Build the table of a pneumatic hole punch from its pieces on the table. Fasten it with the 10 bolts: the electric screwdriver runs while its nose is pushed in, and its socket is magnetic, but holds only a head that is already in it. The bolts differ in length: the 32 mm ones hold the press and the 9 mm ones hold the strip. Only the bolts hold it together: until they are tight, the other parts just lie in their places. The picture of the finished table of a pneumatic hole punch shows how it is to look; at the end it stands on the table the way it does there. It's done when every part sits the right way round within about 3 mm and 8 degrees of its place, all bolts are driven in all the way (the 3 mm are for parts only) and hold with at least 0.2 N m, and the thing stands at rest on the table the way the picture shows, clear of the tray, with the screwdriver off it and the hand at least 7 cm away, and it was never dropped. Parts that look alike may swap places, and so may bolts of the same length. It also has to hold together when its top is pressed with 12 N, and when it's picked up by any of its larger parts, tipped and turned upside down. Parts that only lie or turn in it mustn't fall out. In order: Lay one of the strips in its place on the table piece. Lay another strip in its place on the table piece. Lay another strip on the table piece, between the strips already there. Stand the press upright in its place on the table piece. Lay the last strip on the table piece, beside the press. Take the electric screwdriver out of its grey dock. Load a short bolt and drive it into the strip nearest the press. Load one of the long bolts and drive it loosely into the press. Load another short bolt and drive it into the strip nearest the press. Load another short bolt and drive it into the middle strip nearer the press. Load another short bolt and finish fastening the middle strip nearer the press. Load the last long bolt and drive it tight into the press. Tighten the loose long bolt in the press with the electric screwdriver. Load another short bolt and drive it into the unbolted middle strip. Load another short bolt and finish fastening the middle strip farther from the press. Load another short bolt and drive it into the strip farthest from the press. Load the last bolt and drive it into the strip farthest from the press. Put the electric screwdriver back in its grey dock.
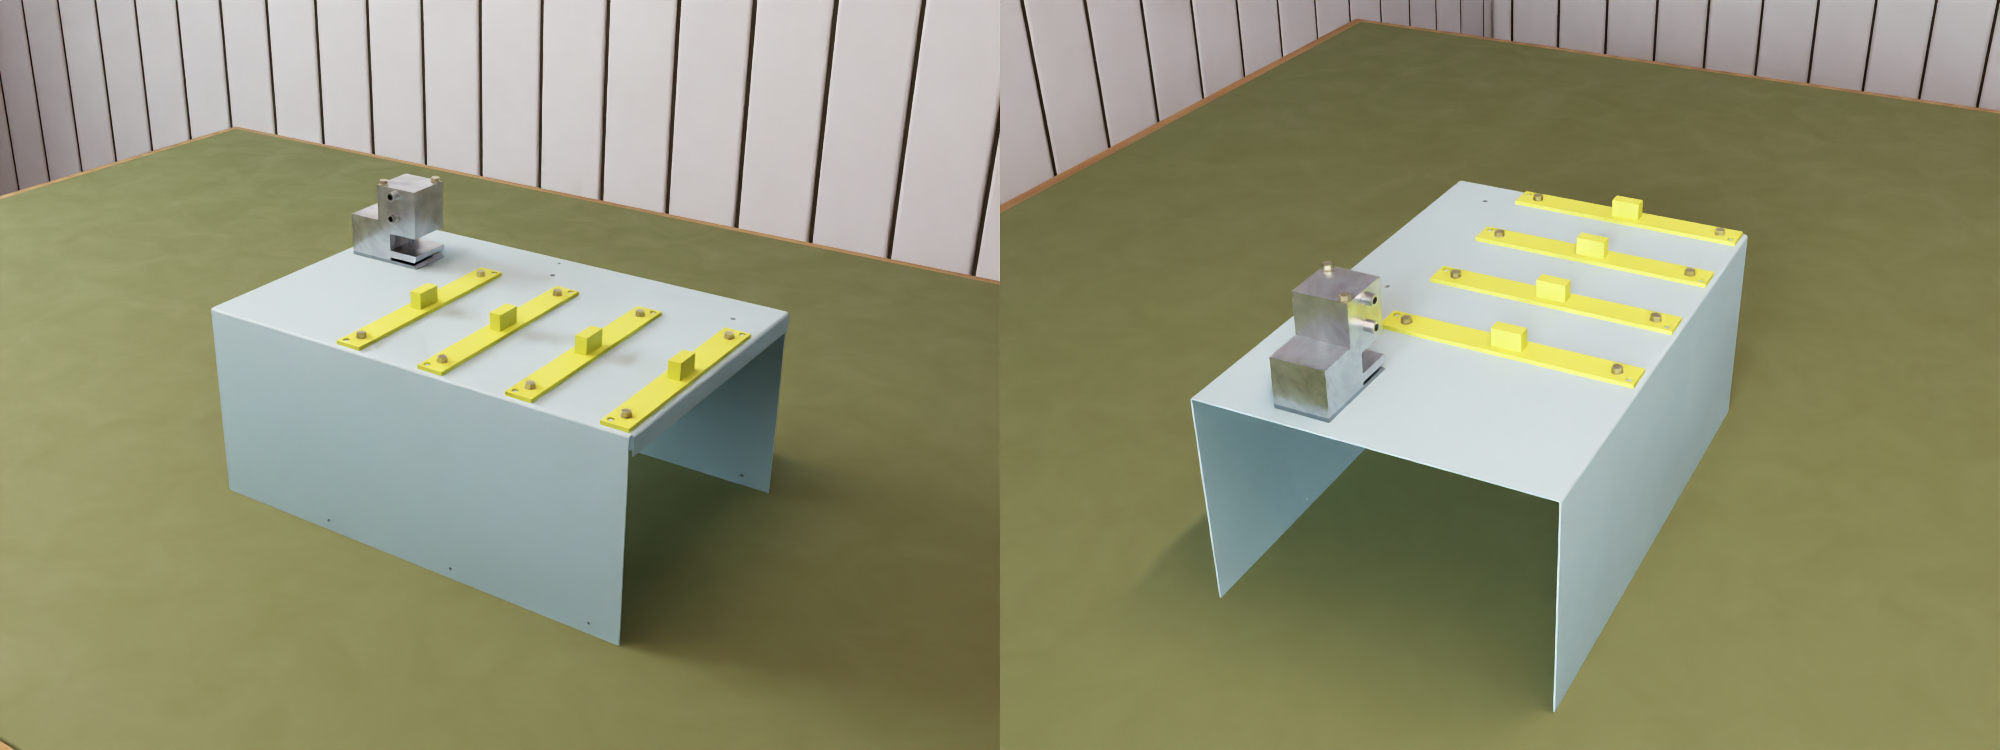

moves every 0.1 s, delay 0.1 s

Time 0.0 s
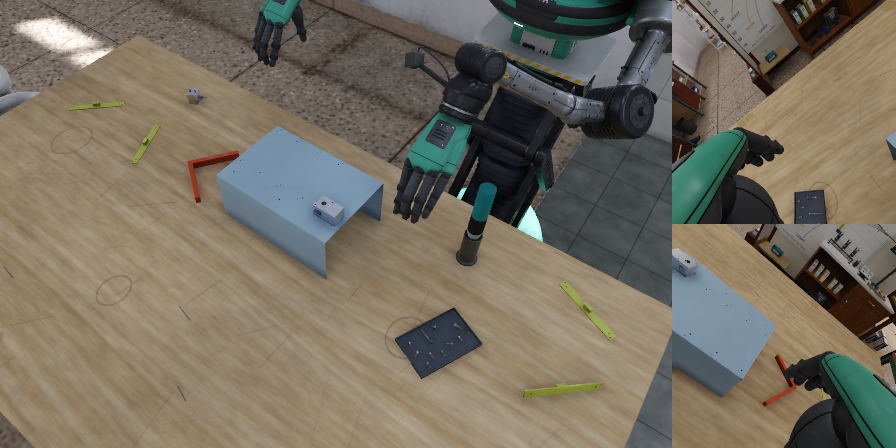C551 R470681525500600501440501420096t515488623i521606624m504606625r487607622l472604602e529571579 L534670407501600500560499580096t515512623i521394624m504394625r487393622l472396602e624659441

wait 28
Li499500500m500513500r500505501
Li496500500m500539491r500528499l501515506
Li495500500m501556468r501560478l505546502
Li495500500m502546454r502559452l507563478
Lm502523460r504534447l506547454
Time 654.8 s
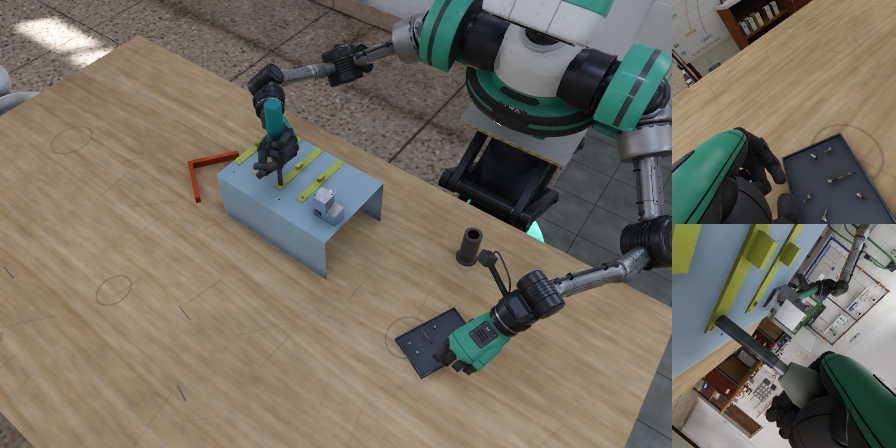C551 R463693438454510412588516456000t516550620i524546624m505537619r490539573l478538570e503714554 L554741367489598518583499556003t518466606i518440608m506456574r490460566l479461559e653713408

R500505500
hold
hold
hold
Re523542461
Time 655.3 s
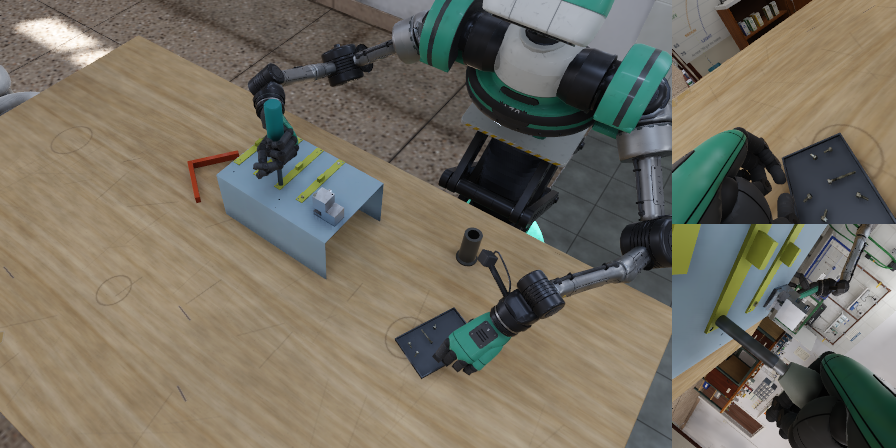C551 R463693438454510412588516456000t516550620i524546624m505537619r490539573l478538570e503714555 L554741367489598518583499556003t518466606i518440608m506456574r490460566l479461559e653713408

hold
R499505499
R500499500 L500499500
R500496501
R500494500
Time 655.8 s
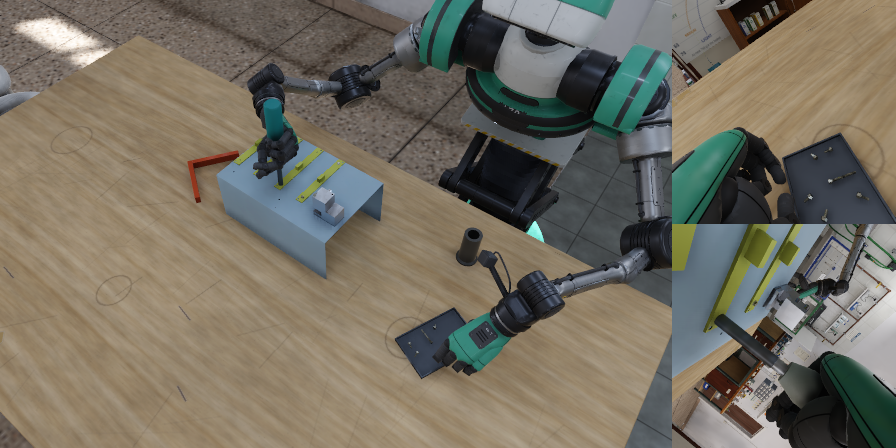C551 R463692438454511412588516456000t516550620i524546624m505537619r490539573l478538570e508724544 L554741367489598518583499556003t518466606i518440608m506456574r490460566l479461559e653713408

R500492500
R501488501
R502489501
hold
hold
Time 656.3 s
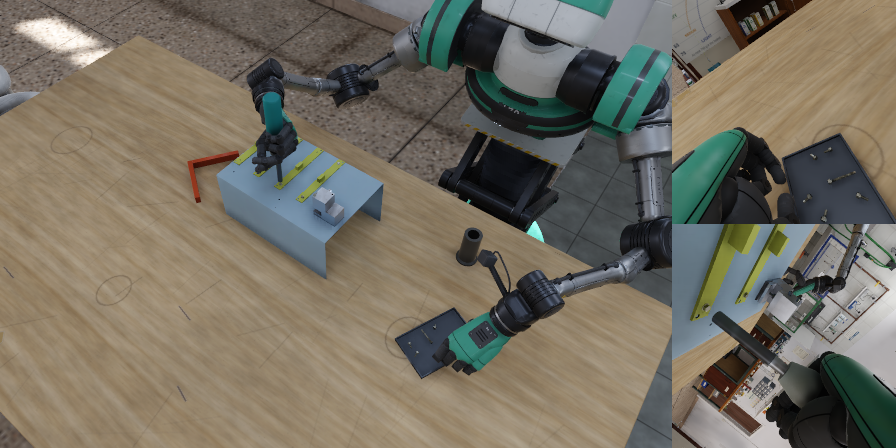C551 R463688438454510412588516455000t516550620i524546624m505537619r490539573l478538570e507722544 L554741367489598518583499556003t518466606i518440608m506456574r490460566l479461559e653713408

R500499500
hold
hold
hold
hold
hold
hold
hold
hold
hold
hold
hold
hold
hold
hold
hold
Rt514526483
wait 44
L500501501500499500500
L499505502500497500500
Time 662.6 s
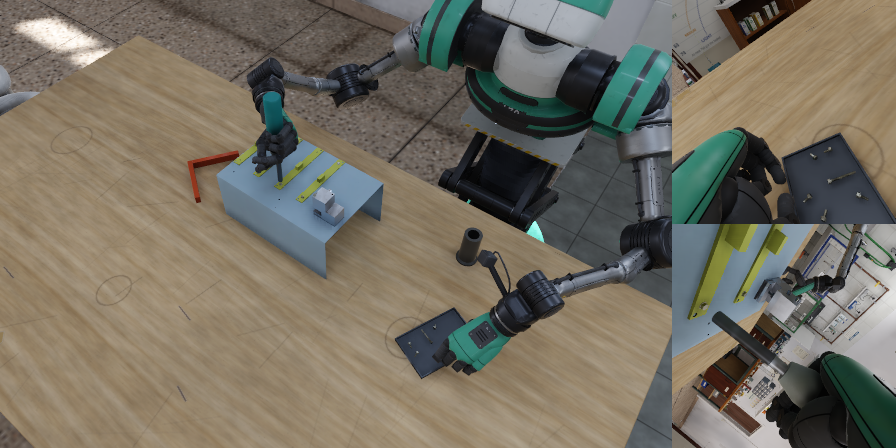C551 R463688438454510412588516455000t516550620i524546624m505537619r490539573l478538570e506722544 L554741367489598518583499556003t518466606i518440608m506456574r490460566l479461559e653713408

L498511505500495500500
L498519506500493500500
L498522506500493501500
L500519504500495501500
L501512501
